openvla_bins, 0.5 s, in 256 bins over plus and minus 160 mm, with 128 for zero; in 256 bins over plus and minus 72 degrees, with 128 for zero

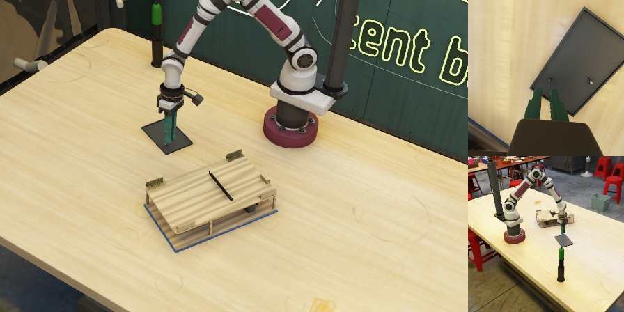R -191 -55 1952, -10 83 55, 43 -47 77, 12. Camera 1301, 5 -75 -66

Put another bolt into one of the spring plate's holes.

126 135 137 128 130 126 38
